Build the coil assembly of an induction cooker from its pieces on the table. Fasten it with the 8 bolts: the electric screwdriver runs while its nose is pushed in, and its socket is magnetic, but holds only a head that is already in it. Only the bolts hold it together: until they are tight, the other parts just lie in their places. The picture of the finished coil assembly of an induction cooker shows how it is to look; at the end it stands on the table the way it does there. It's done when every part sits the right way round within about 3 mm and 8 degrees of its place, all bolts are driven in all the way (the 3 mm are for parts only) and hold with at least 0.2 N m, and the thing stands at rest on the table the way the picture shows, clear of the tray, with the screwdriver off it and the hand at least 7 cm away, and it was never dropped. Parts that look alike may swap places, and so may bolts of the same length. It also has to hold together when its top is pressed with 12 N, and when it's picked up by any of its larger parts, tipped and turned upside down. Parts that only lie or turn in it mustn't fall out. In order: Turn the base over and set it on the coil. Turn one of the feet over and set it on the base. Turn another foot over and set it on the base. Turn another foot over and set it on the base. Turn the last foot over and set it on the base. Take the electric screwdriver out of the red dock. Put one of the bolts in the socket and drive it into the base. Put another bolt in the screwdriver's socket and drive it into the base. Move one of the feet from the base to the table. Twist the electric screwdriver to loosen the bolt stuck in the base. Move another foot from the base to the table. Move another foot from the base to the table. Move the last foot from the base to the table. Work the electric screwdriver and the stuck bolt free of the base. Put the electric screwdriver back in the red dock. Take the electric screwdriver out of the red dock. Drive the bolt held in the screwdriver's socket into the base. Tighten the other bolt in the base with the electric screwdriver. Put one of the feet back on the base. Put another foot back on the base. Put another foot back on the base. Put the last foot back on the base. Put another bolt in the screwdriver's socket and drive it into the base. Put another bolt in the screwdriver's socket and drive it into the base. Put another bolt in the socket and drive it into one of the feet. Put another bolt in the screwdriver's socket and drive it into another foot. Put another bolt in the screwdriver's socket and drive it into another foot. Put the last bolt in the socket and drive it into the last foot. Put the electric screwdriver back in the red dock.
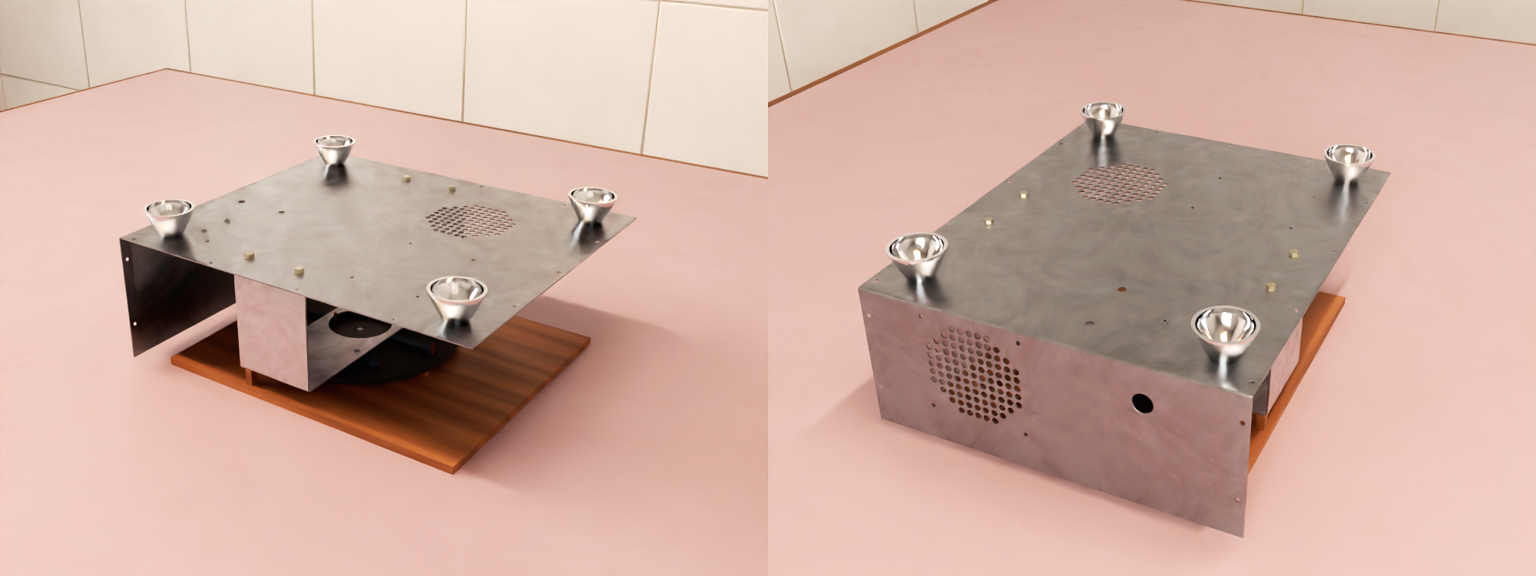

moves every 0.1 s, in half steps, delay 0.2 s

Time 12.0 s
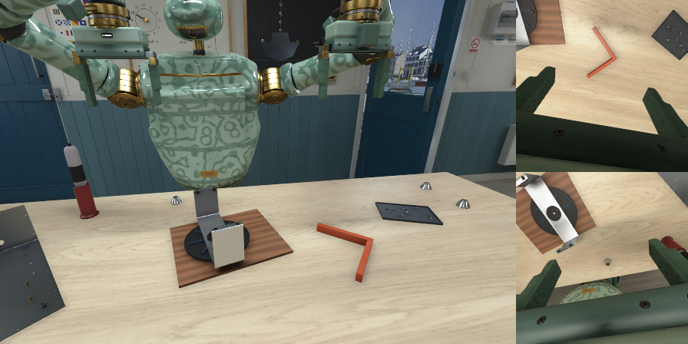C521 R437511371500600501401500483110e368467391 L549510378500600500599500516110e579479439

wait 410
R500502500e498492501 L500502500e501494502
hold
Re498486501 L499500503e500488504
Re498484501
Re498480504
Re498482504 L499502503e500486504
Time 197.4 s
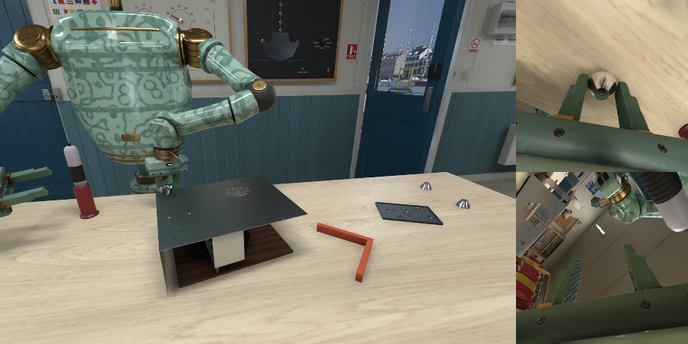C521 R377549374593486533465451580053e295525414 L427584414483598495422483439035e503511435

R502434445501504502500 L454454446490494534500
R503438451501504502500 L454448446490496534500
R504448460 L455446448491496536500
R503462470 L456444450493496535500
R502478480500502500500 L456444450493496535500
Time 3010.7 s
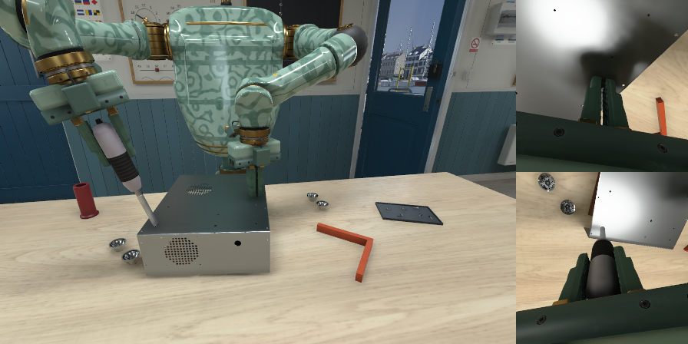C521 R443532346523597511585474546031e387475398 L499565380500600500589500546005e557482414

hold
hold
hold
hold
hold
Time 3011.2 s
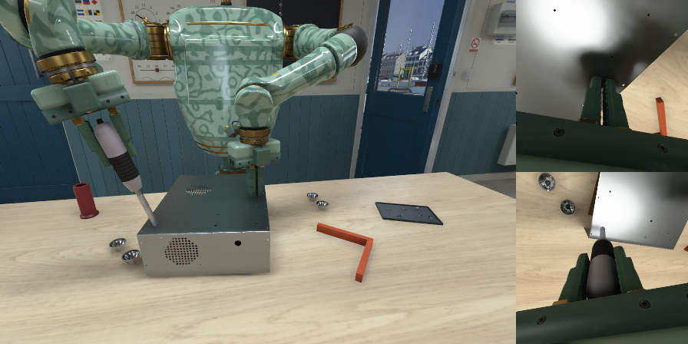C521 R443531346523597511585475546031e386475398 L499565380500600499589500546005e557482414

hold
hold
hold
hold
hold
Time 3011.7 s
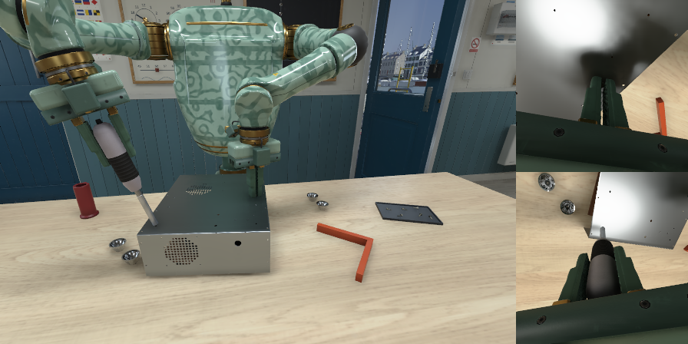C521 R443531346523597511585474546031e387475398 L499565380500600499589500546005e557482414

hold
hold
hold
hold
hold
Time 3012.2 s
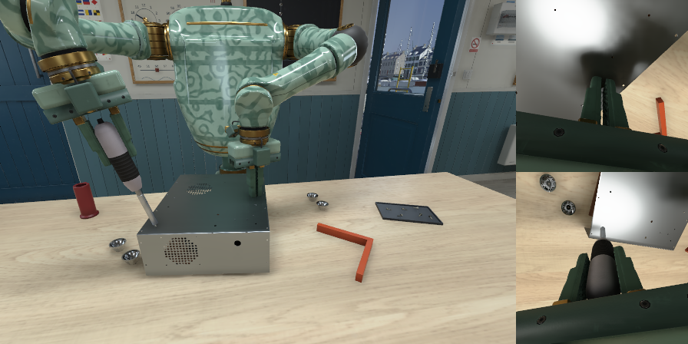C521 R443531347522597511585475546031e387475397 L499565380500600499589500546005e557482414

hold
hold
hold
hold
hold
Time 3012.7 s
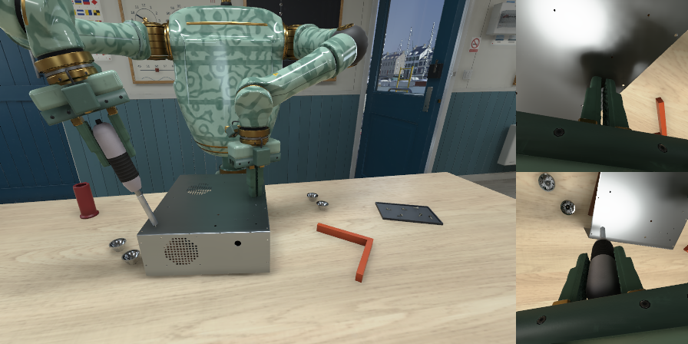C521 R443531347522597511585475546030e387475398 L499565380500600500589500546005e557482414

hold
hold
hold
hold
hold
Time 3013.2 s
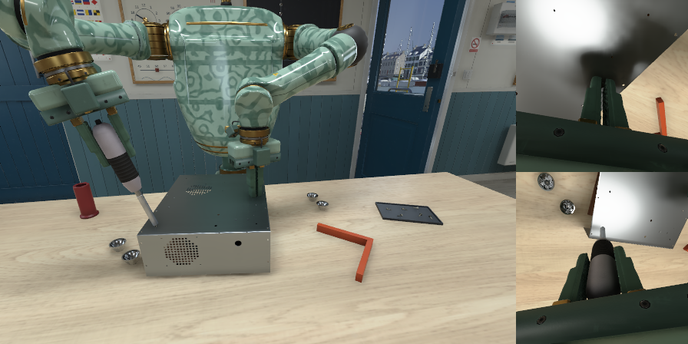C521 R443531346523597511585475546031e387475397 L499565380500600499589500546005e557482414

hold
hold
hold
hold
hold
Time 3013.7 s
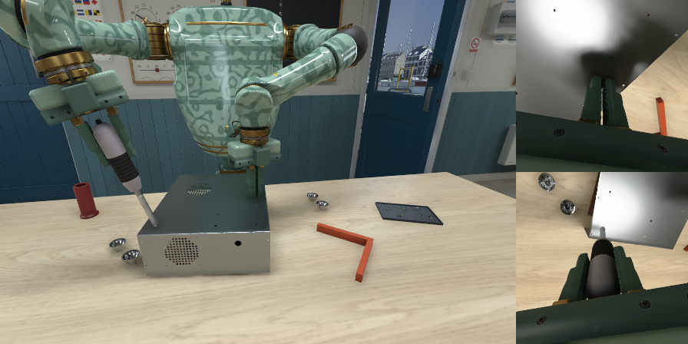C521 R443531347522597511585475546031e387475397 L499565380500600500589500546005e557482414

hold
hold
hold
hold
hold
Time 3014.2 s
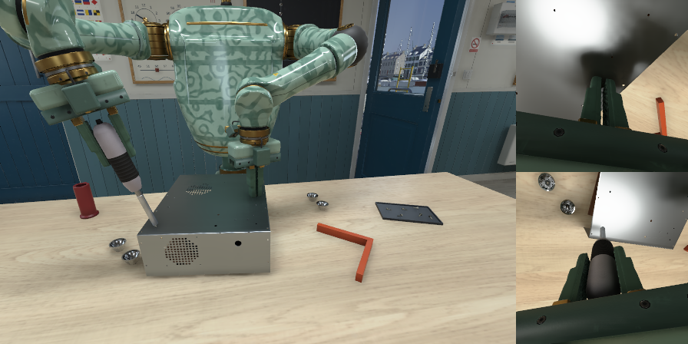C521 R443531346523597511585474546031e387475398 L499565380500600499589500546005e557482414

hold
hold
hold
hold
hold
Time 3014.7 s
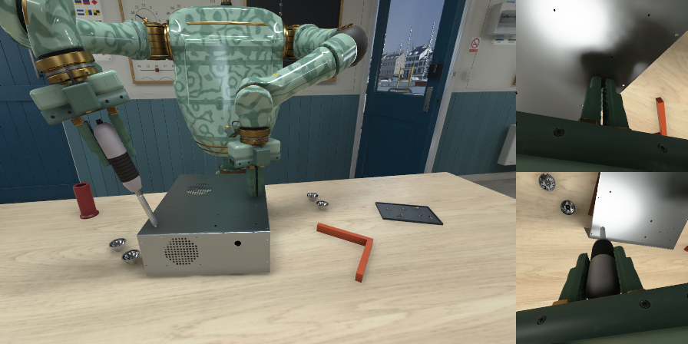C521 R443531346523597511585474546031e387475398 L499565380500600499589500546005e557482414

hold
hold
hold
hold
hold
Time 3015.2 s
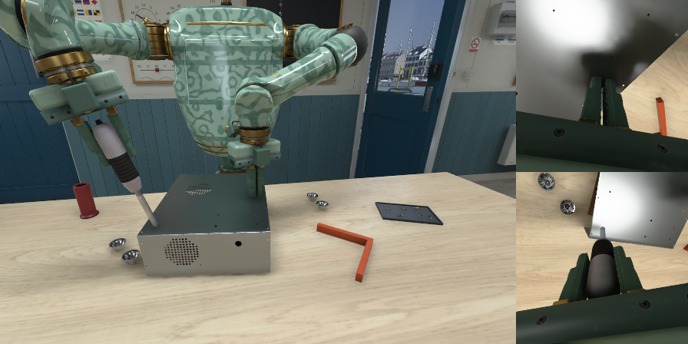C521 R443531346522597511585475546031e387475397 L499565380500600499589500546005e557482414

hold
hold
hold
hold
hold
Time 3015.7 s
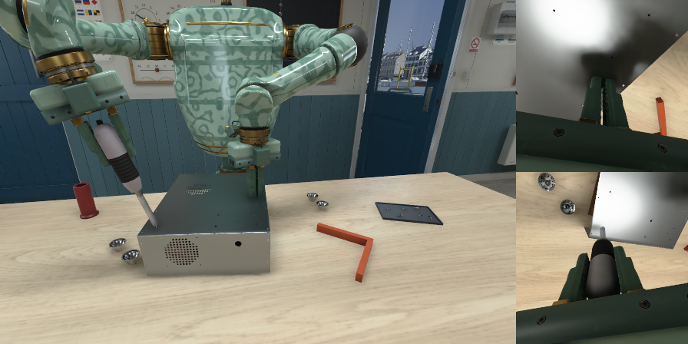C521 R443531346522597511585475546030e387475398 L499565380500600500589500546005e557482414

hold
hold
hold
hold
hold
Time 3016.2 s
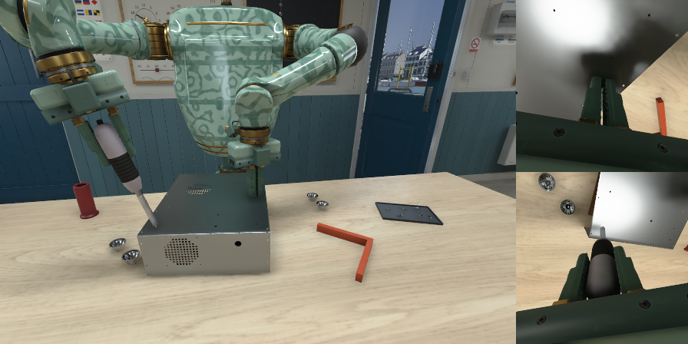C521 R443531347522597511585475546031e387475397 L499565380500600500589500546005e557482414

hold
hold
R503506501
R503504501
hold
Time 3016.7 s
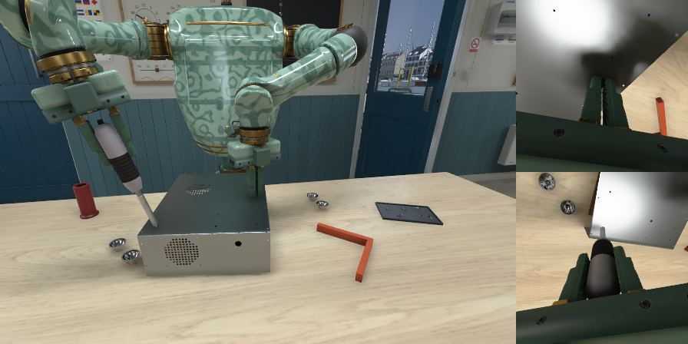C521 R443532346523597511585475546031e387475398 L499565380500600500589500546005e557482414

hold
hold
hold
hold
hold
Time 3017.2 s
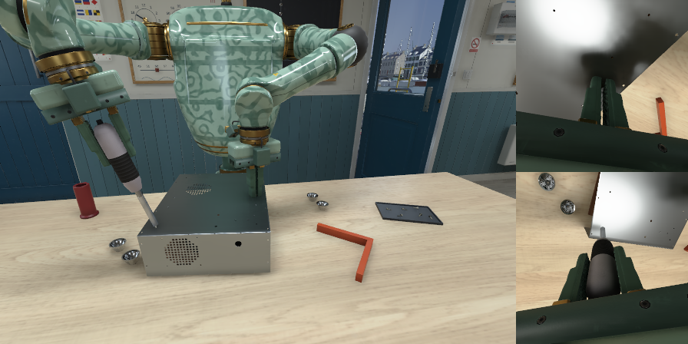C521 R443531346523597511585475546031e387475398 L499565380500600500589500546005e557482414

hold
hold
hold
hold
hold
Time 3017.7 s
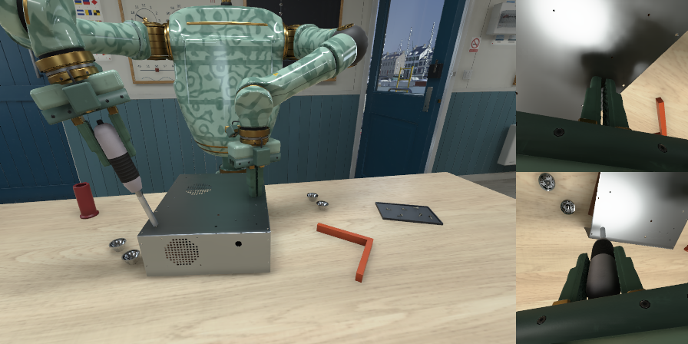C521 R443531346523597511585475546031e387475398 L499565380500600500589500546005e556482414

hold
hold
hold
hold
hold
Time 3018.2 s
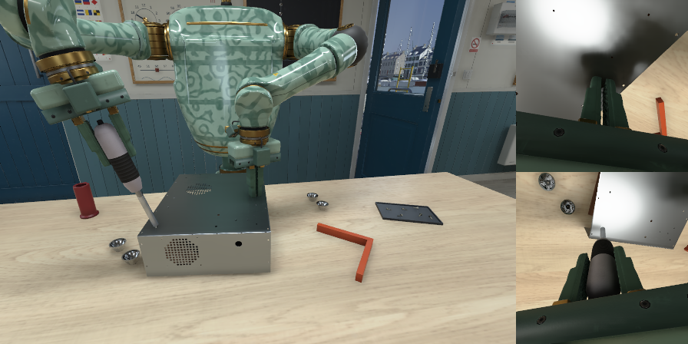C521 R443531346523597511585475546030e387475398 L499565380500600500589500546005e557482414

hold
hold
hold
hold
hold
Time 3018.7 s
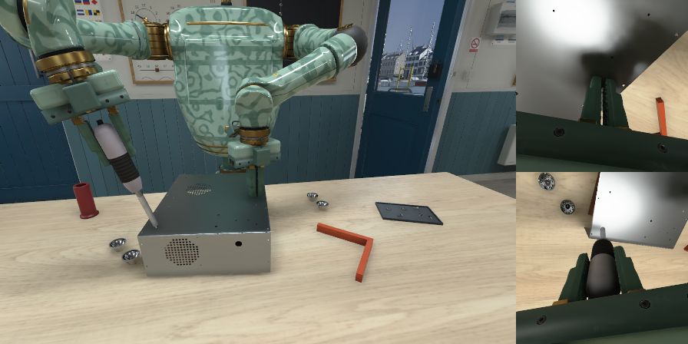C521 R443531346523597511585475546031e387475398 L499565380500600500589500546005e556482414

hold
R503506501
hold
R503504501
R503504501
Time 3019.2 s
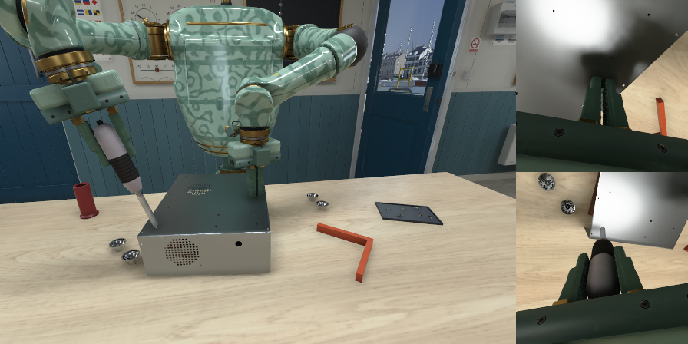C521 R443531346523597511585475546031e387475398 L499565380500600500589500546005e556482414

hold
R504506502
hold
R503506501
R503504501
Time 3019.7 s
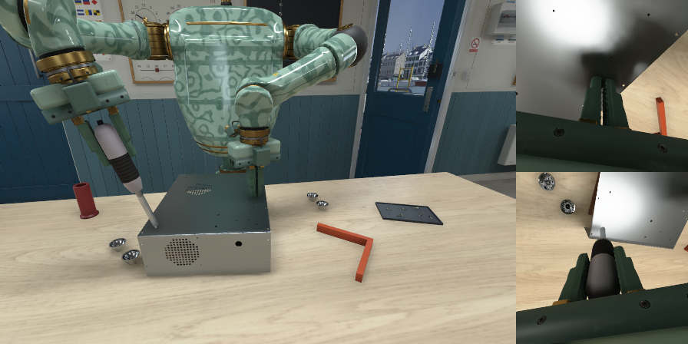C521 R443531346523597511585475546031e387475398 L499565380500600500589500546005e556482414

hold
hold
hold
R503506501
hold
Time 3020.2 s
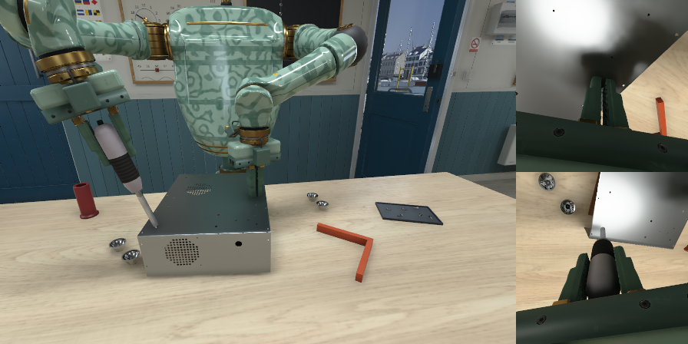C521 R443531346523597511585475546031e387475398 L499565380500600500589500546005e557482414

hold
hold
hold
hold
hold
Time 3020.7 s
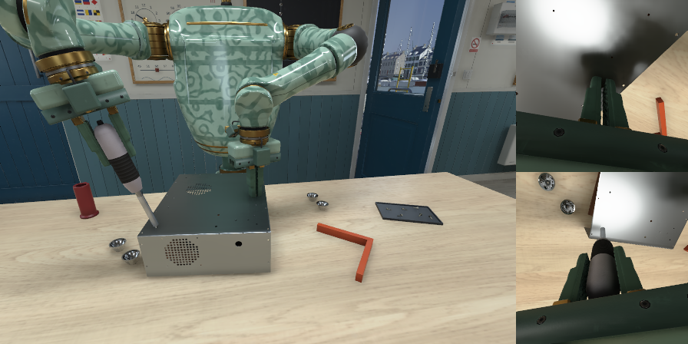C521 R443531347522597511585476546031e387475397 L499565380500600500589500546005e556482414

hold
hold
R504506502
R504504502
hold
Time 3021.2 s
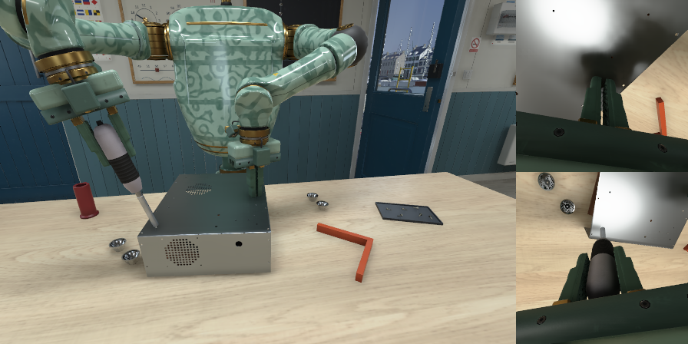C521 R443531346523597511585475546031e387475398 L499565380500600500589500546005e556482414

hold
R503506501
hold
hold
hold
